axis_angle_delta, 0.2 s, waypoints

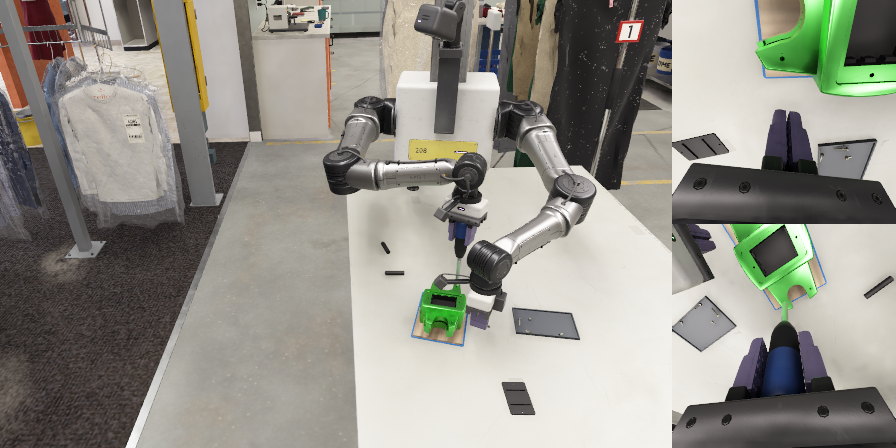R 503 59 209, 5 -2 -100, -41 -91 0, 31. L 650 111 68, -1 -1 -100, -95 31 0, 2. Base. Camera 1611 -19 878, -84 -18 -50, -20 98 -3

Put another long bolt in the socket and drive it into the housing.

right position: -0.1 0.0 -0.3; rotation: -0.68 0.74 0.02 0.5; gripper: 0.0
left position: 0.2 -1.6 -1.6; rotation: 0.40 -0.10 0.91 2.7; gripper: 0.3
